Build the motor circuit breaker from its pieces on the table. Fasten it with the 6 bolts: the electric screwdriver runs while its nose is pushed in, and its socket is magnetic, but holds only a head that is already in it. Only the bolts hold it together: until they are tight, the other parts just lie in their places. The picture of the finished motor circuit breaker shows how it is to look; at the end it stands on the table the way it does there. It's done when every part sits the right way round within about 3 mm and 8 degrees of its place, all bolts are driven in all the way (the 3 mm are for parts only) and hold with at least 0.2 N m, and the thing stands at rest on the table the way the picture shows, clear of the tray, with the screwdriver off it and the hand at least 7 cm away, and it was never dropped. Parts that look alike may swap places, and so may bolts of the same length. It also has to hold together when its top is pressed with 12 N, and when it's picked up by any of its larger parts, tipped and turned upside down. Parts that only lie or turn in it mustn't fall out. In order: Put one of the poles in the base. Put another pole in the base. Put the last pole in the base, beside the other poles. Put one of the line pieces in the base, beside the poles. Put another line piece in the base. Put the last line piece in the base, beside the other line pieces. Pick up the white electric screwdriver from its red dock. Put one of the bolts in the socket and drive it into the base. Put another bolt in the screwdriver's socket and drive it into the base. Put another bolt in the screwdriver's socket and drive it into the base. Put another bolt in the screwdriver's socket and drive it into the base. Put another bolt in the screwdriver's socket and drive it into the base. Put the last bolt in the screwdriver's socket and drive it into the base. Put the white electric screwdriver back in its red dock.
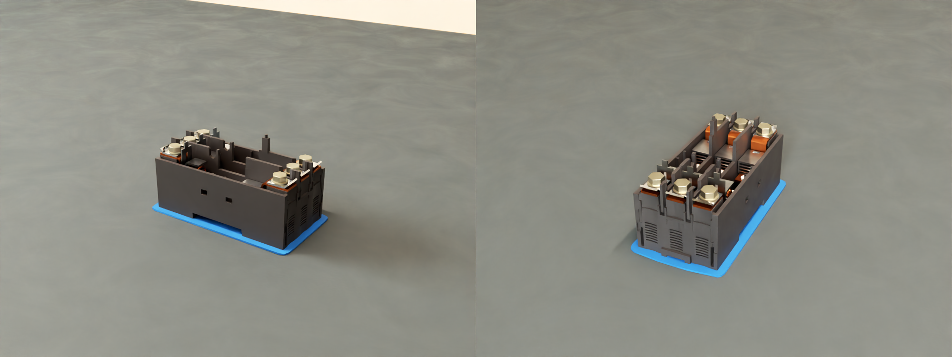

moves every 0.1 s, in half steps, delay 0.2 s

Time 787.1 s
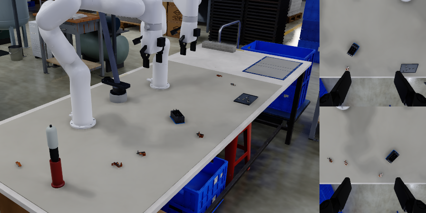C525 R493619616500600500557500582089e387563608 L538621677500600500558500582089e502560777

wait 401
R500500500500500500460
R500504496500504500460
R499508490500510500460
R498516478500522500500
R497524469500534500460
R497538455501548503461
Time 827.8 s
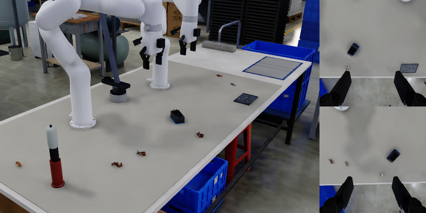C525 R493621615500600500562500579077e387563608 L538621677500600500558500582089e502560777

R496550445501560503500
R494556440500566500500
R496562436500570500500
R495568434501572503500
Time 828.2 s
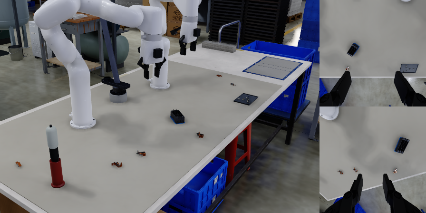C525 R492630605499600501587501549040e387562611 L538621677500600500558500582089e502560777

R495568434501572503500
R495570434499574502500
R495574434499574502500
R495572434500572500500
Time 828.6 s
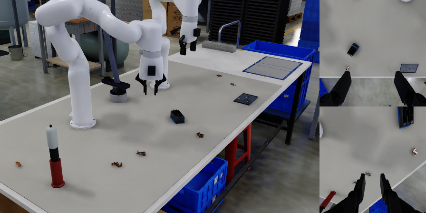C525 R492644590497600502600503497034e391560615 L538621677500600500558500582089e502560777

R491574432500574500500
R491576433499572502500
R491580436499570502500
R493582437499570502500
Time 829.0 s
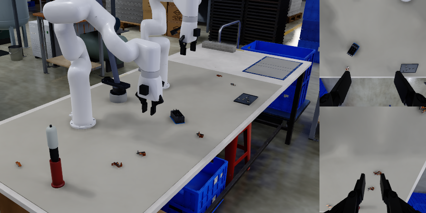C525 R490660576497600504584505445034e402559617 L538621677500600500558500582089e502560777

R496578436498568499500
R499570443498560499500
R499558452498548499500
R501544464498534499500
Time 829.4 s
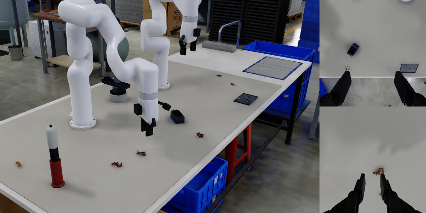C525 R489677562498600505546506411034e419559616 L538621677500600500558500582089e502560777

R502528476498522499500
R503516490498512499500
hold
hold
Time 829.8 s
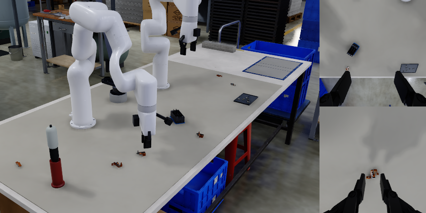C525 R489686556499600505524506403034e431562614 L538621677500600500558500582089e502560777

hold
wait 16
R500506500
R500514500
R499526502
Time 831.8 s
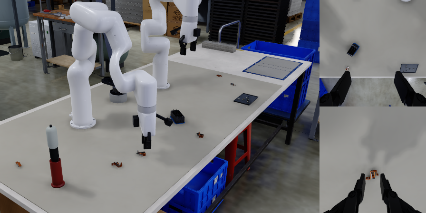C525 R489686556499600505523505403034e431563614 L538621677500600500558500582089e502560777

R500532500e533512502
R499536502501500503500
R500530500
R500522500
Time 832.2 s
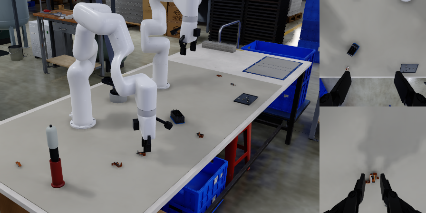C525 R489691556499600505523505403034e436564614 L538621677500600500558500582089e502560777

R500514500
R501506498
hold
hold
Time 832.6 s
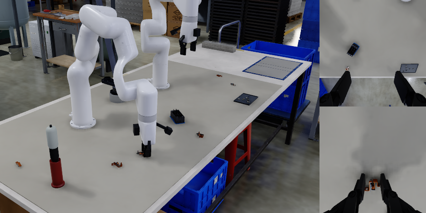C525 R489696556498600505523506403034e440566614 L538621677500600500558500582089e502560777

hold
R499500502500500500467
hold
hold
R500502500
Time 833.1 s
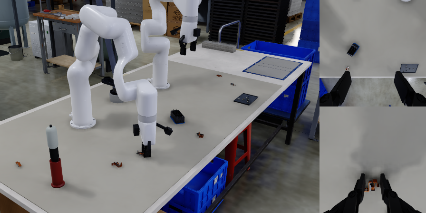C525 R489696556498600505523506403033e440566614 L538621677500600500558500582089e502560777

hold
hold
hold
hold
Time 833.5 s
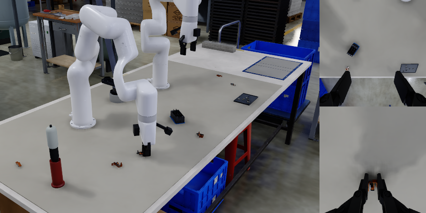C525 R489696556498600505523505403018e440566614 L538621677500600500558500582089e502560777

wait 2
R500500500
R500496500
R500488500
R501476498
R500466500
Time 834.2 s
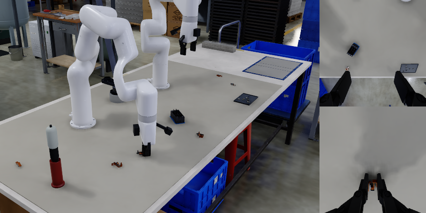C525 R489696556498600505523506403018e440566614 L538621677500600500558500582089e502560777

R500460500
R501462498
R501474498
R501486498
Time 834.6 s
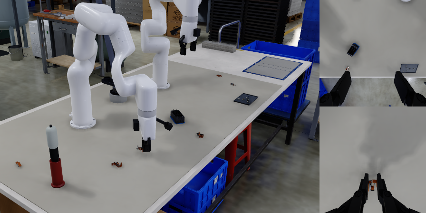C525 R489689556498600505523505403018e435564615 L538621677500600500558500582089e502560777

hold
R500498500
hold
hold
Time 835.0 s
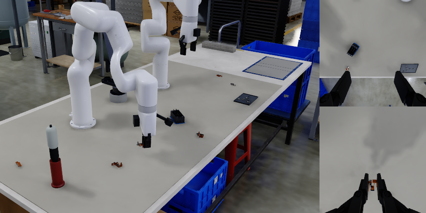C525 R489685555498600505523506403018e432563615 L538621677500600500558500582089e502560777

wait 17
R501498503 L498500499500500500460
R502494513504504502500 L492502493499504497460
R503490524509510505500 L484506487499508493460
R508482541515516510500 L473512479498514487460
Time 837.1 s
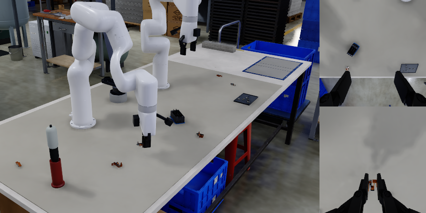C525 R489685556498600506523506403018e432563615 L538621676500600500558500582088e502560777

R510476558524524515500 L463518471496520482460
R513468577530532521500 L447524460495528475460
R510464590535538524500 L440528452495532472460
R515462599539540525500 L433534448494534469461
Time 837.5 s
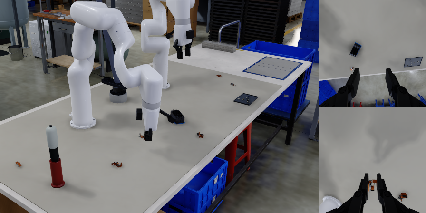C525 R490681566491598519506520402018e431562616 L531624671511599497567495574052e501560777

R515464603542542527500 L430538444495534468500
R516466604542542527500 L430540444495536468500
R518470605542544527500 L432542445494536469500
R520472606542544527500 L433542443491536470500
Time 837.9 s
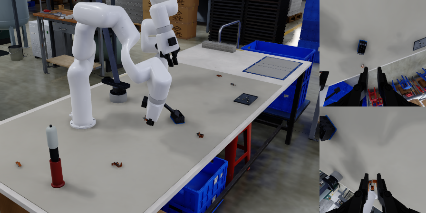C525 R493673587484586548472543414018e433563616 L517632659531594489581479555016e501559773

R517476607544546528500 L433546443494534469500
R516478604543544526500 L438546446493532471500
R516480597540542524500 L441542450494530474500
R516484584534536521500e502500508 L453536461494526478500
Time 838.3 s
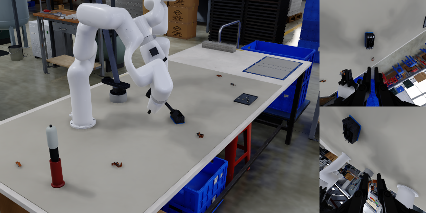C525 R497667610489565576438555444018e436564616 L503641647547585475586463534007e499558762

R513488564527530517500 L463526468495520484500
R508494543518522512500 L476518478497514489500
R505496525512514507500 L484510487498508492500
R502498513 L494506494
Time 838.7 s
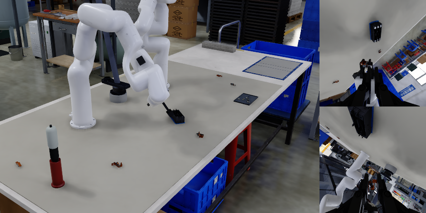C525 R500664626501545589420554473018e437564617 L493648639553577464585451521007e498559751

hold
L503498499
R500500500
hold
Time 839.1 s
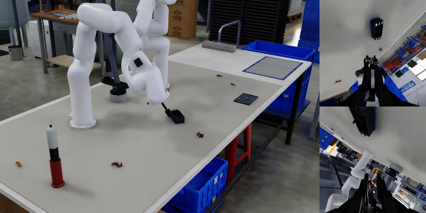C525 R501664629504542591418553479018e436564617 L492649638554575462584449520007e498559748

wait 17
L503504499
L505508498
L510514494
L512518491
L514520491
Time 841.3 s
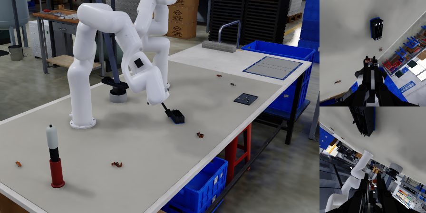C525 R501664629504542591418553478018e436564617 L493650637554575462584449520007e498559748

L513516493
L509512496
L505508498
hold
